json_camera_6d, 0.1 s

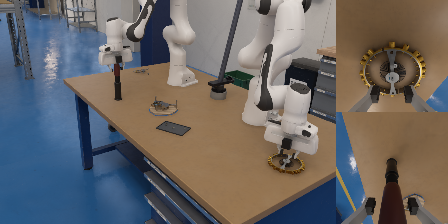R -299 -252 1855, 2 93 36, 83 -21 51, 54. L 483 167 1275, 0 91 42, 79 26 -55, 40. Camera 713, 2 -92 -40
{"right": {"position": [-0.299, -0.252, 1.855], "rotation": [-0.557, -0.290, 0.779, 0.831, -0.214, 0.514], "gripper": 0.054}, "left": {"position": [0.483, 0.167, 1.275], "rotation": [0.608, -0.332, 0.722, 0.794, 0.258, -0.550], "gripper": 0.040}}

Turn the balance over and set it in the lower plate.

{"right": {"position": [-0.299, -0.252, 1.855], "rotation": [-0.556, -0.290, 0.779, 0.831, -0.214, 0.514], "gripper": 0.054}, "left": {"position": [0.484, 0.182, 1.281], "rotation": [0.593, -0.358, 0.721, 0.805, 0.245, -0.541], "gripper": 0.040}}
